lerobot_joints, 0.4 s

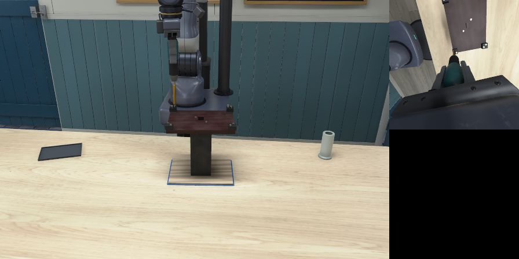R joints -1 8 82 1 90 -99, 418 10 370, 0 1 -100, 98 18 0, 34. Torso joints 466. Base. Camera 1507 201 649, -90 -10 -43, -11 99 -1
{"j1.pos": -1.0, "j2.pos": 8.3, "j3.pos": 82.2, "j4.pos": 1.0, "j5.pos": 89.7, "j6.pos": -99.0, "grip.pos": 31, "t1.pos": 466.3, "forward.pos": 0.0, "left.pos": 0.0, "turn_left.pos": 0.0}

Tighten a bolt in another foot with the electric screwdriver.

{"j1.pos": -1.1, "j2.pos": 8.2, "j3.pos": 82.8, "j4.pos": 1.0, "j5.pos": 89.1, "j6.pos": -98.9, "grip.pos": 0, "t1.pos": 466.4, "forward.pos": 0.0, "left.pos": 0.1, "turn_left.pos": 0.0}
